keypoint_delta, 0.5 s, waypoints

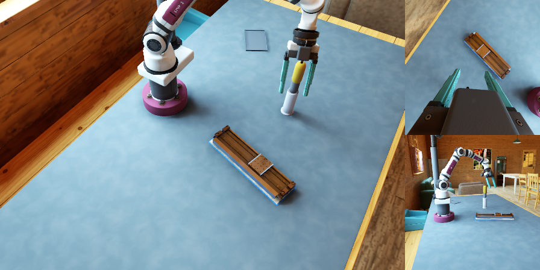R 271 706 705, -8 90 -44, -99 -2 14, 60. Camera 946, 0 80 61, 100 0 0

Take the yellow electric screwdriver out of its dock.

R511448576549504559560505474
